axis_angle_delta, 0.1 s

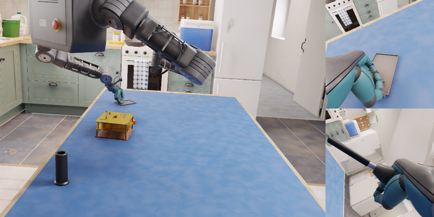R 571 -130 305, 76 -28 -59, 64 49 60, 0, tips 12 34 122, 19 38 120, 6 42 76, -10 38 73. L 558 364 4, 12 -26 -96, -82 -57 5, 0, tips 18 -38 106, 19 -53 107, 6 -43 67, -10 -41 59. Base. Camera -687 -1172 567, 70 66 -28, 70 -71 6

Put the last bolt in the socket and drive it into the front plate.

right position: 0.0 0.0 0.1; rotation: 0.24 0.97 -0.02 0.3; thumb: 1.8 3.6 -1.9; index: 0.5 -2.3 -1.7; middle: 0.0 0.1 -0.4; ring: 0.0 0.2 -0.7
left position: 0.0 0.0 1.2; rotation: -0.50 0.86 -0.03 0.1; thumb: 0.1 -0.3 -0.1; index: 0.1 0.3 -0.2; middle: 0.0 0.0 -0.2; ring: 0.0 -0.1 -0.2
base: 0.0 0.0 0.0
